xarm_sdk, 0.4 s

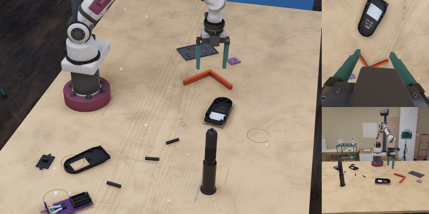R 433 100 152, -2 0 -100, -95 -32 1, 80. Camera 686 -1460 1160, -21 77 -60, 96 26 -1
arm.set_servo_cartesian([432.9, 99.7, 151.5, 179.1, 0.4, -71.4])
arm.set_gripper_position(850)

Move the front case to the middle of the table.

arm.set_servo_cartesian([476.5, 58.9, 84.7, 179.7, -0.1, -93.5])
